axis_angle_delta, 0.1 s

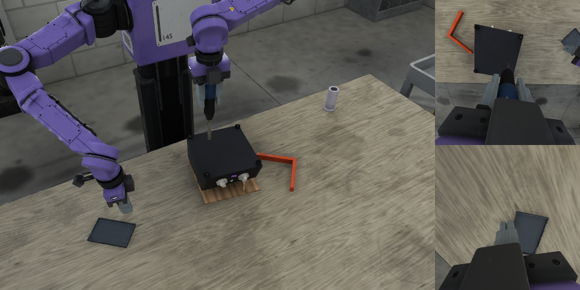R 487 -360 56, 3 14 -99, 95 -31 -1, 2. L 463 -84 318, -1 0 -100, -16 -99 0, 34. Base. Camera 1193 -460 919, -64 35 -68, 48 88 1

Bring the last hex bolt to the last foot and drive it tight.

right position: -0.7 3.0 1.2; rotation: -0.33 0.20 -0.92 26.0; gripper: 0.3
left position: 0.0 0.0 0.1; rotation: 0.08 -1.00 -0.01 0.1; gripper: 0.0
